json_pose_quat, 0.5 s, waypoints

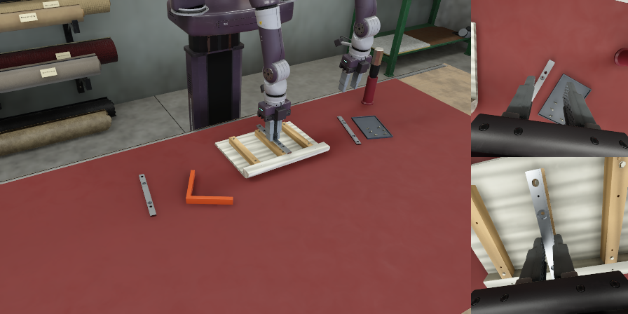R 469 -83 819, 3 0 -100, -1 100 0, 16. L 423 257 904, -14 0 -99, -1 100 0, 44. Base. Camera 1416 -736 1543, -72 39 -58, 47 88 1
{"right": {"position": [0.469, -0.083, 0.819], "rotation": [0.017, -0.007, 1.000, 0.002], "gripper": 0.016}, "left": {"position": [0.423, 0.257, 0.904], "rotation": [0.072, 0.004, -0.997, 0.000], "gripper": 0.044}, "base": [0.000, 0.000, 0.000]}

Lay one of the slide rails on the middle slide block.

{"right": {"position": [0.470, -0.083, 0.816], "rotation": [0.037, -0.011, 0.999, 0.004], "gripper": 0.000}}
